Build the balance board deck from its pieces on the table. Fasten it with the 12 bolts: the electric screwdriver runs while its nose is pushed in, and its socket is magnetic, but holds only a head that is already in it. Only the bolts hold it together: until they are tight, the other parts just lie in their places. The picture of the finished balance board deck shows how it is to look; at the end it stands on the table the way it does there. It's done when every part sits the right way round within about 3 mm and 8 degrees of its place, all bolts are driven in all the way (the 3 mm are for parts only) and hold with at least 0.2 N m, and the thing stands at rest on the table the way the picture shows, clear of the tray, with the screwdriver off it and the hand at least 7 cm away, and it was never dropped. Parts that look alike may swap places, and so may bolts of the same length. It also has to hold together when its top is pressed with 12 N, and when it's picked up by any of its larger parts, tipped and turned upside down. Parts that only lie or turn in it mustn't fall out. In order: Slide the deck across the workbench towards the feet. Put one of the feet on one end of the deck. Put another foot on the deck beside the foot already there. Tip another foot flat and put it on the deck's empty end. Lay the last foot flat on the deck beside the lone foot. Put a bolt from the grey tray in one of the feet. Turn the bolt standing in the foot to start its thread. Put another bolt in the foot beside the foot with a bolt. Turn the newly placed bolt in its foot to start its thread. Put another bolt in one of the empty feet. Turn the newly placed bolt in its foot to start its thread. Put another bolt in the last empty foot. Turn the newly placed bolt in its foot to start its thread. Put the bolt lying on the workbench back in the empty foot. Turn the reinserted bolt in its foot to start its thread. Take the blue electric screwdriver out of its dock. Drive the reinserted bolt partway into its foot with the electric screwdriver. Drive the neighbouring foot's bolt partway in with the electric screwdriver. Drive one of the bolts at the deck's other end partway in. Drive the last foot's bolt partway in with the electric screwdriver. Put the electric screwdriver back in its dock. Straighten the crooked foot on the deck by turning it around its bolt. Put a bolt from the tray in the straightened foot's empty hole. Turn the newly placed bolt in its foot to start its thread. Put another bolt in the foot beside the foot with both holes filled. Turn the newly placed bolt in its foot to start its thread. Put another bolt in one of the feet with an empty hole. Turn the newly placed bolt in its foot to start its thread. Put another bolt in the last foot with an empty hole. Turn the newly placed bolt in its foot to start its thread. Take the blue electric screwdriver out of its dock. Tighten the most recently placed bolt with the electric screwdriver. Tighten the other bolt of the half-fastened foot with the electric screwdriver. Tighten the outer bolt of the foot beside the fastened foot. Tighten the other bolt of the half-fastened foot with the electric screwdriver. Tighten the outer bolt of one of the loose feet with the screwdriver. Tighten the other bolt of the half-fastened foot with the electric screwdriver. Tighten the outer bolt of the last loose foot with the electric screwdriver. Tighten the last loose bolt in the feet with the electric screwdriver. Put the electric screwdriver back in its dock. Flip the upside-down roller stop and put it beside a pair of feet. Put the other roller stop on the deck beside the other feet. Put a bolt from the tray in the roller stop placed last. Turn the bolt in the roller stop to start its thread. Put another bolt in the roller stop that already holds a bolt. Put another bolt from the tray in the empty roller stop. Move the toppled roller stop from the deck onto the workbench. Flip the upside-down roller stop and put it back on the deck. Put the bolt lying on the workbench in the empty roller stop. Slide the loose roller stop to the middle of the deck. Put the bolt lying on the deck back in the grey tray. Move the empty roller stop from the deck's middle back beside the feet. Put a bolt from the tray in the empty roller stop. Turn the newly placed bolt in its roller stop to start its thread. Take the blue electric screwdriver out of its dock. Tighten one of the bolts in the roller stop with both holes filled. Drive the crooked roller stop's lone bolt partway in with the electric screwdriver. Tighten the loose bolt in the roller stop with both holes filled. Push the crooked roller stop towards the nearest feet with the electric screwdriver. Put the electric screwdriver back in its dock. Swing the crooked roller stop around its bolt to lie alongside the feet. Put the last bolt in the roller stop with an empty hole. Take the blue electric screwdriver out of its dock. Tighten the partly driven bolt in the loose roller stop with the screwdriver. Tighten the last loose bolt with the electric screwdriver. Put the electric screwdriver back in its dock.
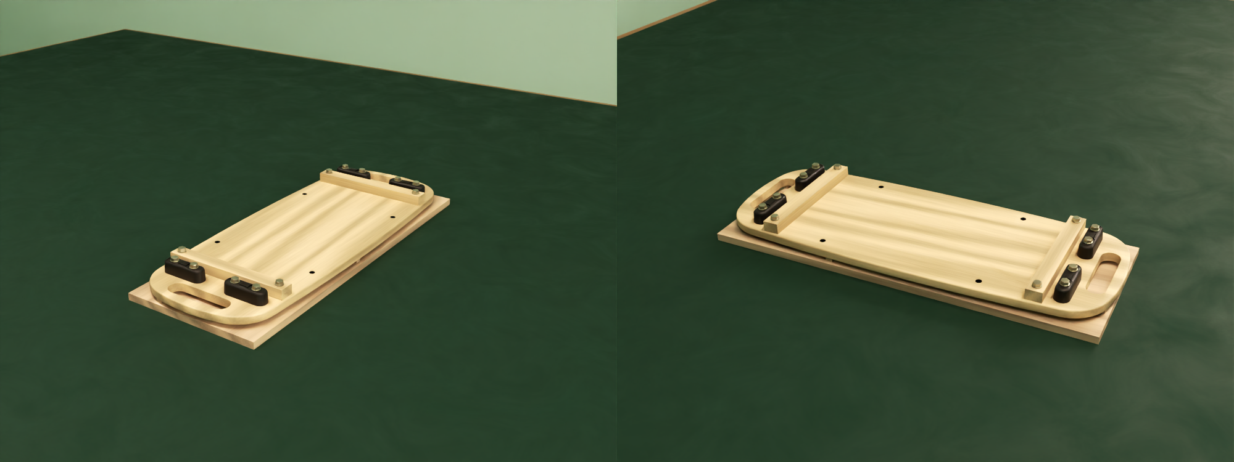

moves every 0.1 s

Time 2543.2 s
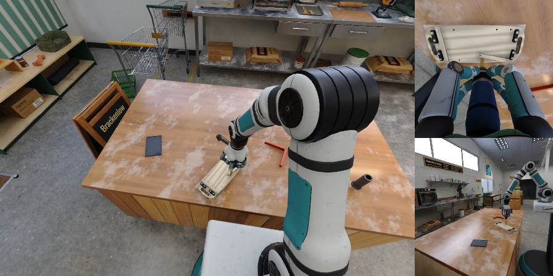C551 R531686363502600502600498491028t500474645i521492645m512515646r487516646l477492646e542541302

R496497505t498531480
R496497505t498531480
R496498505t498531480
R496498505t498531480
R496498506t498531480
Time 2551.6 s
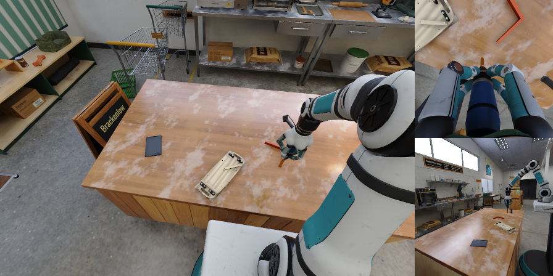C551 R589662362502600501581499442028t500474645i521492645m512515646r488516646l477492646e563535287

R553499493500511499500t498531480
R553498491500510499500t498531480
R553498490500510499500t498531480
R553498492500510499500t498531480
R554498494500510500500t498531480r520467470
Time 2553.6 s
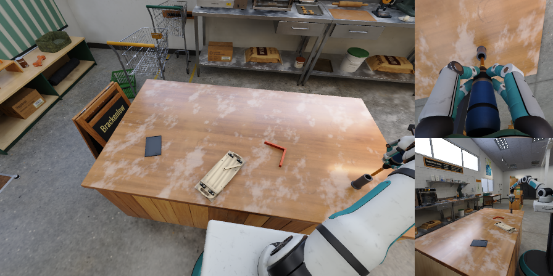C551 R695663349502600499522498403028t500474645i521492645m512515646r487516646l477492646e612569296

Rt498531480
Rt498531480
Rt498531480
Rt498531480
Rt498531480
Rt498531480
Rt498531480
Rt498531480
Rt498531480l540509468
Rt498531480
Rt498531480
R498502500t498531480
R498509501t498531480
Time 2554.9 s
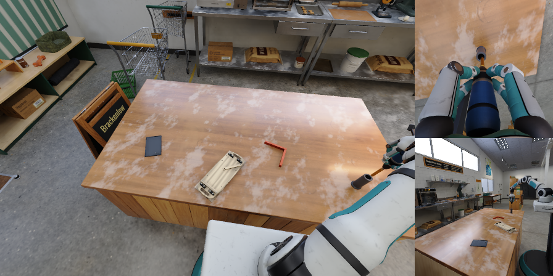C551 R695663349503600499522498403028t500474645i521492645m512515646r487516646l477492646e612569296

R497515502t498531480r521468470
R497517501t498531480
R497519500t498531480
R498521500t498531480
R498521500t498531480
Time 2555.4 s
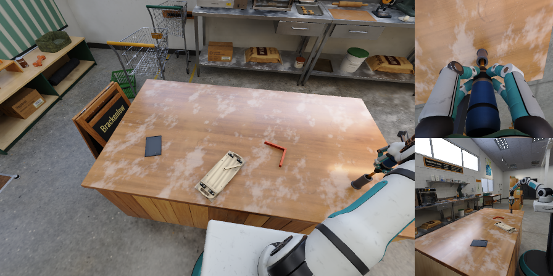C551 R695675350503600499522498403028t500474645i521492645m512515646r488516646l477492646e614574298

R498522499t498531480
R498520499t498530480
R498517498t498530480
R498512499t498531480
R499507499t498531480
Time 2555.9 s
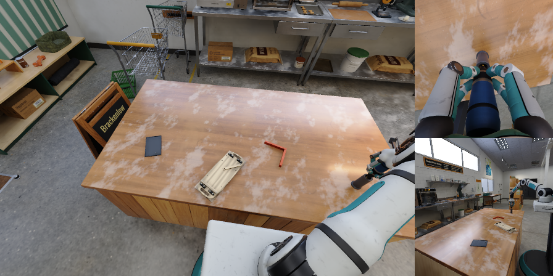C551 R694685350503600499522498403028t500474645i521492645m512515646r488516646l477492646e616578299

R499503499t498531480
Rt498530480
Rt498530480
Rt498530480
Rt498531480
Rt498531480
R500497500t498530480
Rt498530480i464511471
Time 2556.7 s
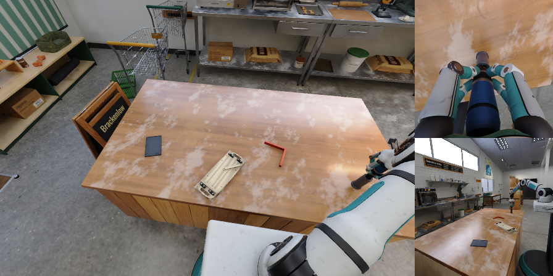C551 R694686350503600499522498403028t500474645i521492645m512515646r488516646l477492646e616579299

Rt498530480
Rt498530480
Rt498530480
Rt498530480
Rt498530480
Rt498530480
R500499499t498530480
R500501499t498530480
R499503499t498530480
R499504500t498530480
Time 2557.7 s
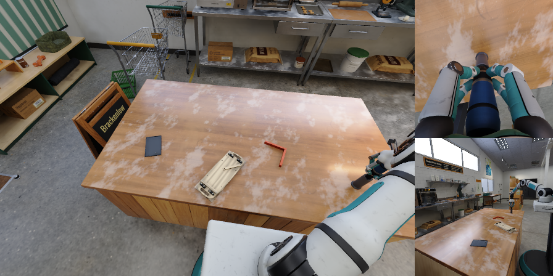C551 R695688350503600499522498403028t500474645i521492645m512515646r488516646l477492646e617580300

R499504499t498530480
R499504499t498531480l540508469
R499504500t498530481
Rt498531481
Rt498530481r521467470
Rt498530481
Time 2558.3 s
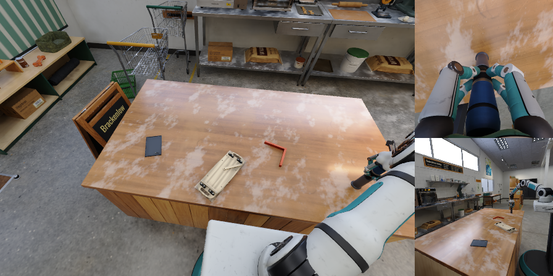C551 R695690350502600498522498403028t500474645i521493645m511516646r487516646l477492646e618581300

Rt498531481
Rt498531480
Rt498530481
Rt498530481
R500501501t499516492i480506488m488483488r512481487l523505487
Rt500501500i499500500m500499500r500499500l501500500
Rt500499500i501500500m501500500r500501500l500500501
Rl500499500
Rt500499499i500500499m500500499r500499499
Ri501499499m500500499r500499499l500499499
Rt500495500i505498500m503503499r498503499l497498499
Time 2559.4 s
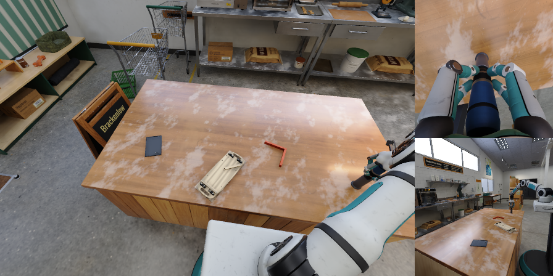C551 R695690350503600499522498403034t500472645i523492645m512518646r485519646l473492646e618582300

Rt500491501i510497501m509510500r493510500l492496500
Rt500488501i513496501m512515500r490515500l488495500
Rt500487501i514496501m511514501r490515500l487496500
Rr494509500l492498500
Rt500496500m503504500r498503500
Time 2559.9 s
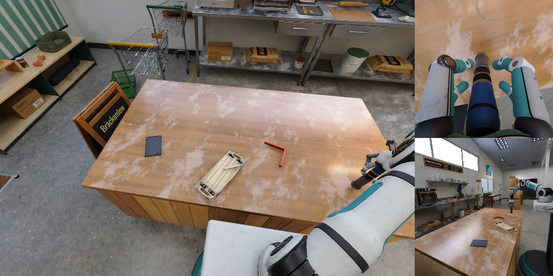C551 R695690350503600499522498403069t500457647i538487646m525533647r475534646l460487646e618582300

Rt500501500i503499500
Rt500501500
R498492498t500501500
R498476497
R498463497
R498458498
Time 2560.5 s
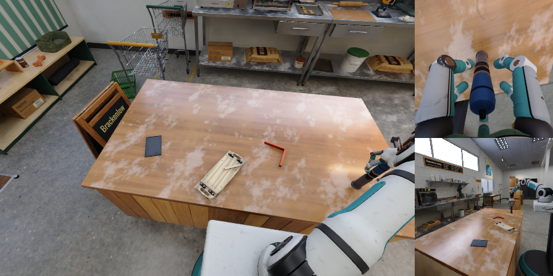C551 R695684350503600499522498403070t500457647i541487647m525534646r475535646l460487646e616576298

R498459498
R498460499
R499463500
R499466500
R499473500
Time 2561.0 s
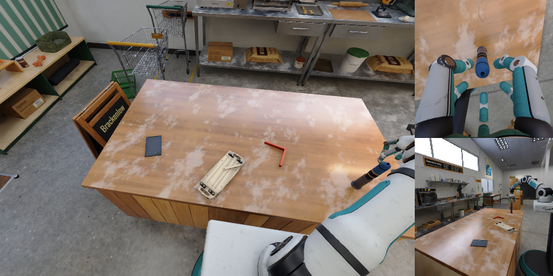C551 R695663350503600499522498403070t500457647i541487647m525534646r475535646l460487646e612568296

R499482500
R499490500
hold
R499498499
hold
hold
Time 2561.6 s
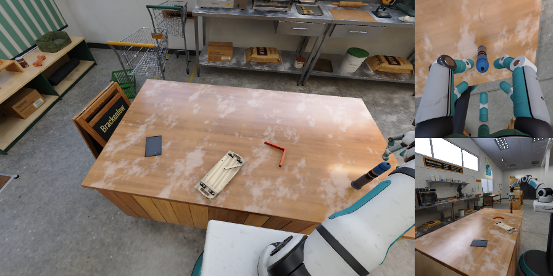C551 R695656350503600499522498403070t500457647i541487647m525534646r475535646l460487646e611567296

hold
R498499499500499500500
R492499499500485500500
R483500499499467500500
R476499499499457500500
R475498500499454501500
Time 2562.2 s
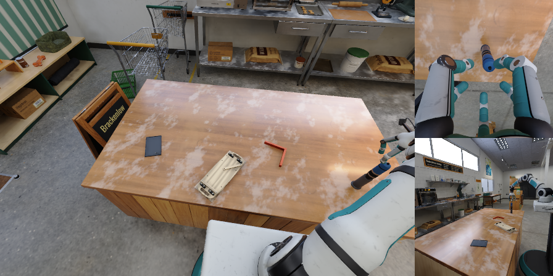C551 R689657350503600499559497419070t500457647i541487647m525534646r475535646l460487646e607562295

R476498499499454501500
R477499499499455501500
R477498499499455501500
R477499499499455501500
R478499499499455500500
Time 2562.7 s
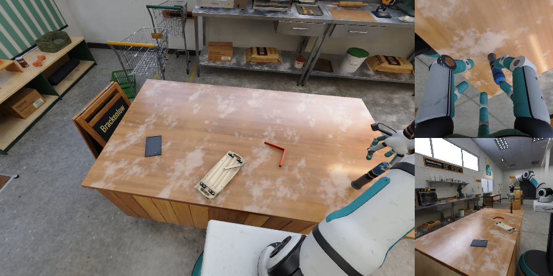C551 R677656350503600499600497492070t500457647i541487647m525534646r475535646l460487646e601554293

R478498499498454500500
R478498499498454501500
R477499499499455501500
R477499498499455501500
R477498498499455501500
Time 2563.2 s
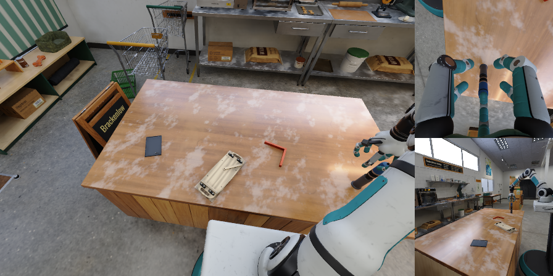C551 R665656350503600499571499570070t500457647i541487647m525534646r475535646l460487646e594548291

R477499498499455501500
R477500499499455501500
R476499499499455501500
R476499499498454500500
R477499498499454500500
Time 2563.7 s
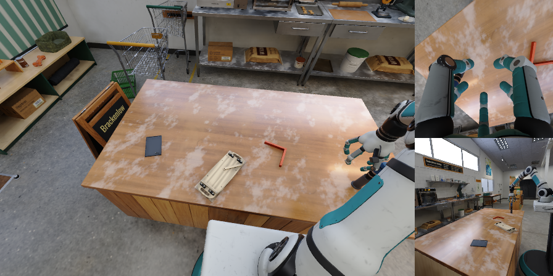C551 R653656349503600499494501600070t500457647i541487647m525534646r475535646l460487646e587543289

R477499498499455501500
R477499497498455501500
R477498498499455501500
R479499499499459501500
R482499499499464500500
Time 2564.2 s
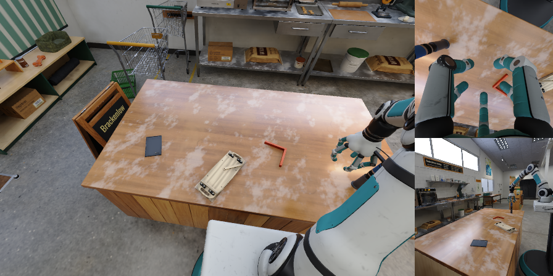C551 R642656349503600499427503568070t500457647i541487647m525534646r475535646l460487646e580539287

R487500499499473500500
R492499499500483501500
R496499499500492501500
R499499498500497500500
hold
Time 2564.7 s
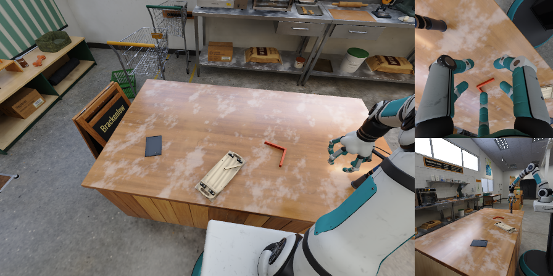C551 R637656349503600499407503538070t500457647i541487647m525534646r475535646l460487646e578538286

R500499499
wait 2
Rt500494502i509497502m503505502r497505502l491497502
Rt500480504i524493503m512517504r488516504l471491503
Rt500465503i553483495m520528503r482526503l443482493
Rt500461498i561480483m521529499r477532498l445482488
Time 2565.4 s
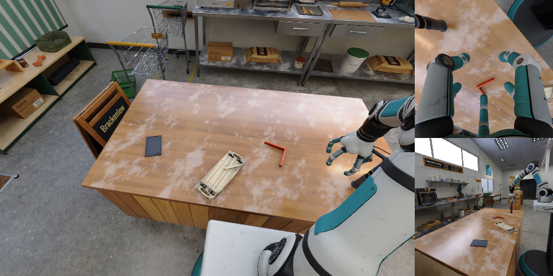C551 R637656349503600499407503538093t500445650i555482650m532544650r468544649l443482650e578538286

Ri547485481m517524496r482525496l460487485
Rt500485496l480493488
Ri510497492l488496491
Rl492497493
hold
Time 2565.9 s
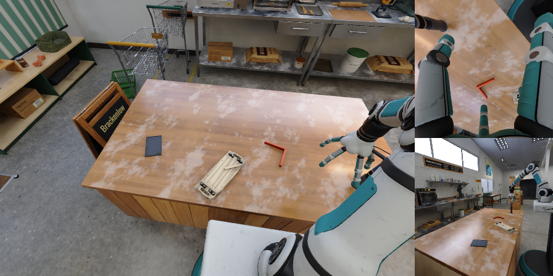C551 R637656349503600499407503538158t500410647i612464630m552572647r447573646l389464631e578538286

hold
Rt500501500 B500494500
B500484500
B499473500
B499462500
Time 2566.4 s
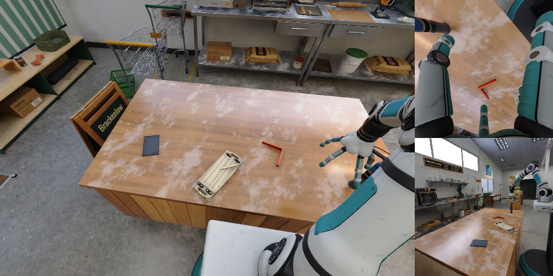C551 R638656349503600499408503538158t500410646i612464630m553572647r447573646l388463629e580538286

R502500498 B499453500
B499446500
B499440499
B499437499
B499435500
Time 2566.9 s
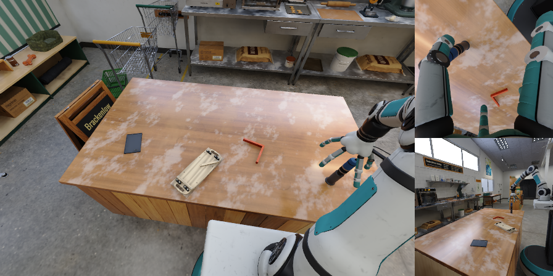C551 R637656349503600499408503538158t500410646i612464630m553572647r447573646l388463629e579538286

B498436500
B498439500
B499444499
B499451499
B499460500
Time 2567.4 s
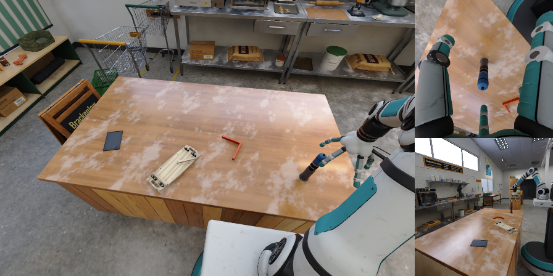C551 R637657349503600499407503538158t500410646i612464630m553572647r447573646l388463629e578538286

B499469500
B500480500
B500491500
hold
hold
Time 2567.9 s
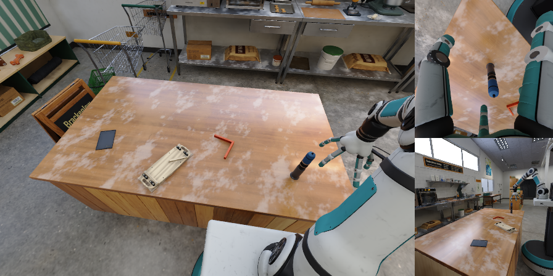C551 R636656349503600499407503538158t500410646i612464630m553572647r447573646l388463629e578538286

hold
hold
hold
hold
hold
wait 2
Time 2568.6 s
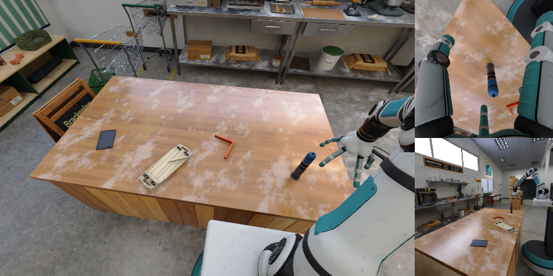C551 R637656349503600499407503538158t500410646i612464630m553572647r447573646l388463629e578538286

hold
hold
R492499501500497500500t500503500m498498500r502497500
R471499505500489500500t500507500m496495500r504494500
R454499510500482500500t500510500m495492500r506492500
R447498512500480501500t500511500m494492500r506492500
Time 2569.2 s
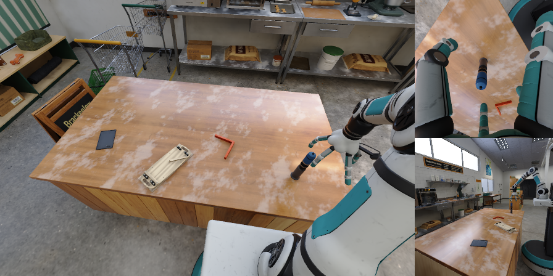C551 R623656352503600499402503520146t500419647i612464630m548566647r452566647l388463629e574536285

R448498512500480501500t500509500m494491500r506492500
R449499511500480501500t500507500m494491500r506491500
R449500511500479501500t500505500m494491500r507491500
R449502510499479501500t500505500m493491500r507490500
R449504510499480501500t500506500m493491500r507490500
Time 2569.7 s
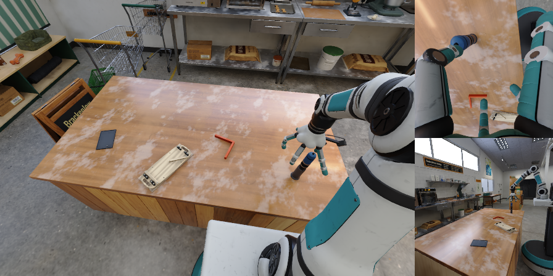C551 R596657359503600499402503481118t500430647i612464630m539553647r462553647l388463629e564533284

R450507511500481501500t500507500m493491500r507490500
R451512511500481501500t500508500m493491500r507491500
R452516511500481502500t500508500m493491500r507491500
R452519510500481502500t500508500m493490500r507490500
R452520510501482501500t500508500m493490497r507490497
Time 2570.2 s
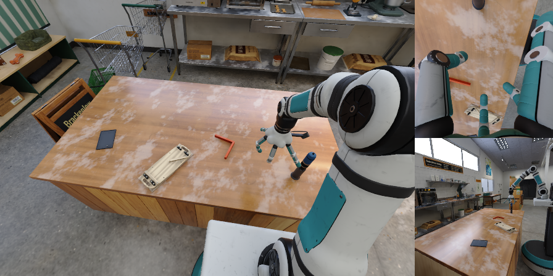C551 R569665365502600499415501448087t500441647i612464630m528539647r472539647l388463629e557535289

R452520510501482501500t500509500m493490493r507490493
R454519510500482501500t500510500m493490490r507491490
R455519511500482501500t500511500m494491489r506491489
R454519510500481502500t500511496m494492492r506492492
R453520509500481502500t500511492m494492496r506492496
